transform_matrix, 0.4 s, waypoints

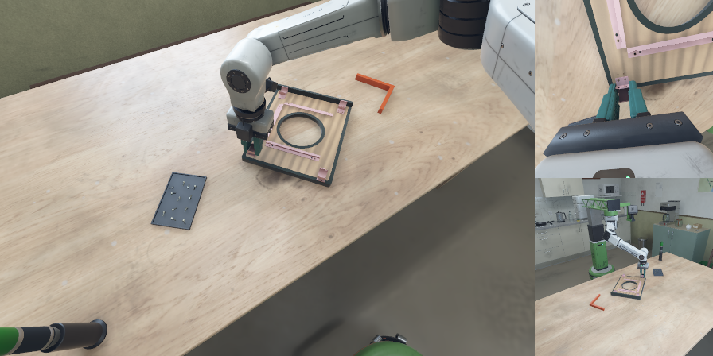R 849 -8 60, 0 0 -100, -78 -62 0, 21. Base. Head -31 59. Camera 500 160 549, 44 -27 -86, -52 -85 0
matrix: 0.623 -0.782 0.005 0.849 -0.782 -0.623 -0.004 -0.008 0.006 -0.001 -1.000 0.060; gripper: 0.021
base: 0.000 0.000 0.000
head: -0.546 1.033

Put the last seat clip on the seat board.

matrix: 0.623 -0.782 0.006 0.850 -0.782 -0.623 -0.004 -0.006 0.007 -0.002 -1.000 0.039; gripper: 0.016
